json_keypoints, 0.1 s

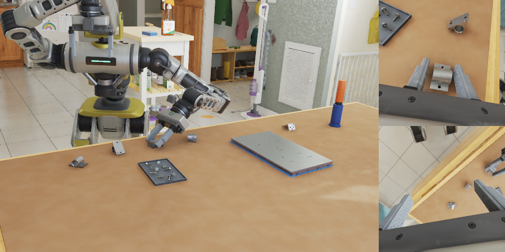R 340 18 1054, 0 0 -100, -1 100 0, 110. L 423 234 780, 51 -61 -61, -77 -64 0, 44. Base. Camera 1668 319 1285, -94 2 -34, 1 100 4
{"right": {"points": [340.6, 18.1, 1173.5, 340.5, -47.0, 1053.6, 339.8, 83.0, 1053.5]}, "left": {"points": [361.6, 306.7, 853.5, 398.2, 213.5, 780.1, 446.9, 254.4, 780.0]}, "base": [0.0, 0.0, 0.000]}

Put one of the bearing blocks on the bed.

{"left": {"points": [361.9, 306.6, 851.7, 398.4, 213.6, 778.1, 447.2, 254.4, 778.1]}, "base": [-0.3, 0.0, 0.000]}
